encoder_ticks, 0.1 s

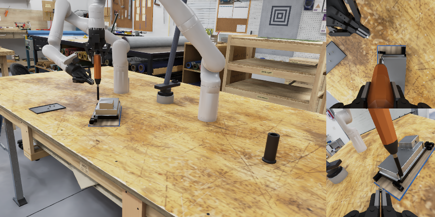R joints -56 61 -42 114 -18 59 114, 342 -248 885, -23 89 -40, 92 7 -38, 2. L joints 40 40 -33 64 21 81 62, 371 -132 1019, 0 -1 -100, -75 67 -1, 32. Camera 1137 976 1203, -72 -62 -31, -67 74 5
1406,2742,1575,3345,1838,2717,3345,2,2501,2500,1668,2780,2285,2971,2752,32

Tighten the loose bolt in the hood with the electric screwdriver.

1352,2813,1536,3361,1883,2719,3479,0,2502,2500,1668,2777,2285,2974,2752,0
